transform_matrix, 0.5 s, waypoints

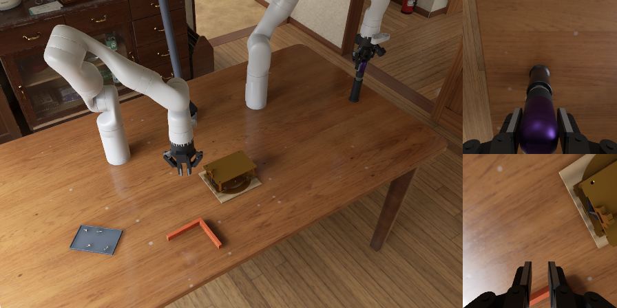R 393 -199 149, -1 0 -100, 53 85 0, 17. L 270 729 186, 0 0 -100, 0 -100 0, 37. Camera 1343 -610 1194, -61 39 -69, 53 85 0
right matrix: -0.850 0.527 -0.007 0.393 0.527 0.850 0.000 -0.199 0.006 -0.003 -1.000 0.149; gripper: 0.017
left matrix: 1.000 0.000 -0.001 0.270 0.000 -1.000 -0.002 0.729 -0.001 0.002 -1.000 0.186; gripper: 0.037

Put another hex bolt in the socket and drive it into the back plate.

right matrix: -0.498 0.867 -0.003 0.411 0.867 0.498 0.006 -0.320 0.006 0.000 -1.000 0.148; gripper: 0.012
left matrix: 1.000 0.000 -0.001 0.269 0.000 -1.000 -0.002 0.728 -0.001 0.002 -1.000 0.182; gripper: 0.000
